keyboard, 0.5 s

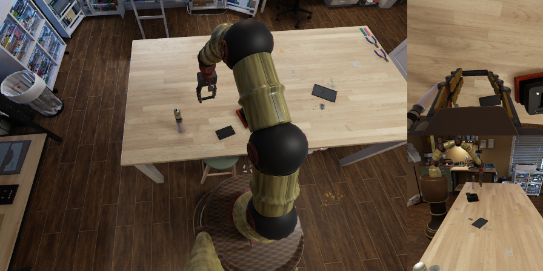R 19 851 632, 1 100 0, 97 0 24, 66. Base. Camera 979, 0 91 42, 100 0 0

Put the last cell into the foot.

> d111 r1 s20 e31 x9
